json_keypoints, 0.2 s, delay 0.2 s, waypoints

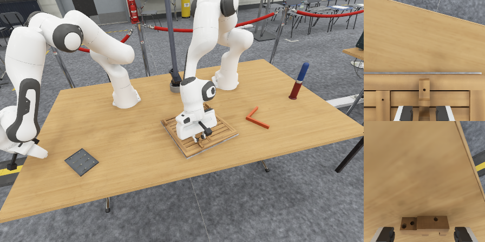R 410 -791 785, -28 19 -94, -58 -82 1, 68. L 567 -10 821, 33 9 -94, 26 -97 0, 26. Camera 1155 -205 1467, -74 14 -65, 23 97 -5
{"right": {"points": [444.3, -813.8, 897.8, 435.7, -755.4, 784.5, 385.3, -827.0, 785.3]}, "left": {"points": [527.7, -20.2, 933.5, 573.2, -31.9, 820.7, 561.3, 12.4, 820.7]}}

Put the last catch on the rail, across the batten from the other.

{"right": {"points": [445.1, -814.0, 889.4, 436.6, -755.7, 776.0, 386.3, -827.4, 776.7]}, "left": {"points": [528.7, -20.0, 954.1, 574.1, -31.5, 841.3, 562.2, 12.8, 841.3]}}
